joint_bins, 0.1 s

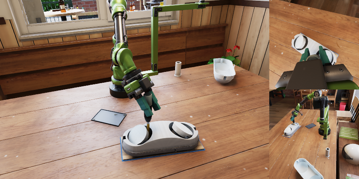R joints 3 13 -9 115 43 39 -93, 464 2 169, 52 32 -79, 51 -86 -1, 35. Camera 967 -203 556, -84 24 -49, 30 95 -5

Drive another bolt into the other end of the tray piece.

128 128 128 128 128 128 128 0
